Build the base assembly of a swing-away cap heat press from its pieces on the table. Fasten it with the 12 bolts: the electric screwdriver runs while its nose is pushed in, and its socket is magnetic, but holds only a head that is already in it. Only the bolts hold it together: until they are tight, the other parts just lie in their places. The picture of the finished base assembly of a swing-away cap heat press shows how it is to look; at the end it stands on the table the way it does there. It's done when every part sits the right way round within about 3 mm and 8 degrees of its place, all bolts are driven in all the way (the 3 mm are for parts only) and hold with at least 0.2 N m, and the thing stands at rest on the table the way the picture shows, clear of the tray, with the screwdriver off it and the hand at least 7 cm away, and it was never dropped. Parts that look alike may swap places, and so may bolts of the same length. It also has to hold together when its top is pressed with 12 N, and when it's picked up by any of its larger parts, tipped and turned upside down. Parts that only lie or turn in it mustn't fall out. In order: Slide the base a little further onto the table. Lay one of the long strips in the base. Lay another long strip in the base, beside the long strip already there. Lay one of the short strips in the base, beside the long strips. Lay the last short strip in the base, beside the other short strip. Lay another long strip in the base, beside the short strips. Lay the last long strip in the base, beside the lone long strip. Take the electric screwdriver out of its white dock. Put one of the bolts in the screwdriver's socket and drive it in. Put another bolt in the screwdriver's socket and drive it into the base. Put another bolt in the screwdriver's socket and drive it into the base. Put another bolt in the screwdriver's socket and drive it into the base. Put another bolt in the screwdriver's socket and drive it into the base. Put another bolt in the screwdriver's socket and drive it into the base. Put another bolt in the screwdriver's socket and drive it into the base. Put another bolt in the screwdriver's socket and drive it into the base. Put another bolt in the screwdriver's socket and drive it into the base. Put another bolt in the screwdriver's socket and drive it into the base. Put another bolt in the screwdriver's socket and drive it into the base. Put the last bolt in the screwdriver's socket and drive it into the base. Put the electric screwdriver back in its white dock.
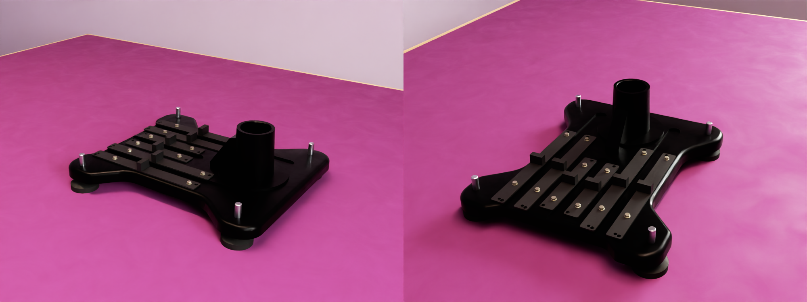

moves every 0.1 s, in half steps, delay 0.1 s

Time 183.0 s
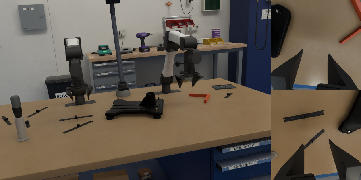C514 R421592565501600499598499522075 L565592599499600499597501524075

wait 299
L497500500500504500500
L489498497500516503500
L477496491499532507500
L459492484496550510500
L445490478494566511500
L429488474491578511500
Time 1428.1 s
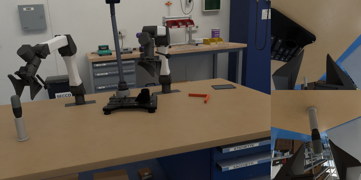C514 R364576533475568431593499464075 L527574597493595469551476417068

L603534522520418511507
L600534528520416511500
L599534529518416513500
L595532533518416513500
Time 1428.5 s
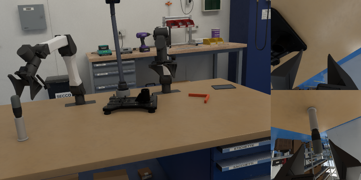C514 R364576533475568431593499464075 L546579600501597477584486447075

L590530537517416514500
L585528543515416513500
L580526547515416513500
L577526550515414513500
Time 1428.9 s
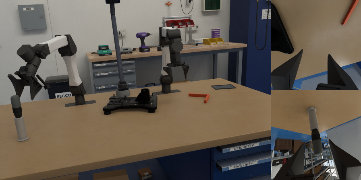C514 R364576533475568431593499464075 L559582605504599483597493479075

L576526551515414513500
L573524554514414514500
L570520557514416514500
L565518560513418513500
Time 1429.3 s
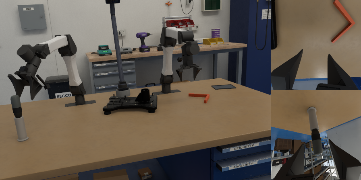C514 R364576533475568431593499464075 L574586613504600492597498524075

L559518557513422513500
L551518554511432511500
L542516546510442510500
L531510534508460509500
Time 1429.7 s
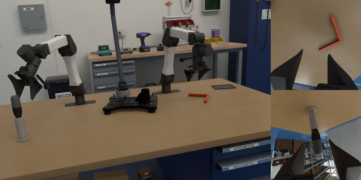C514 R364576533475568431593499464075 L582588620502600498585500552075

L521506521
L508504511
L501502504501494504500
L497500500500496503500
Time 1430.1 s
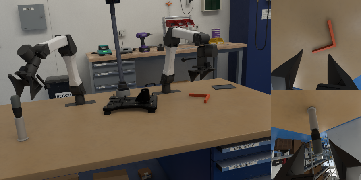C514 R364576533475568431593499464075 L586589623500600500580500560075

hold
L497500500
hold
hold
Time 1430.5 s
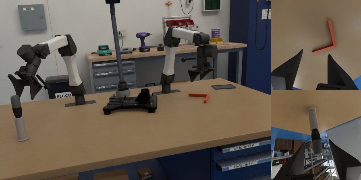C514 R364576533475568431593499464075 L586589623500600500580500561075

hold
hold
hold
hold
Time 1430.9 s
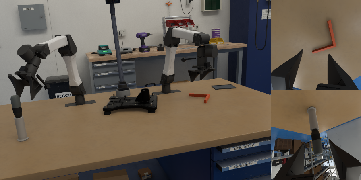C514 R364576533475568431593499464075 L586589623500600500580500561075

done
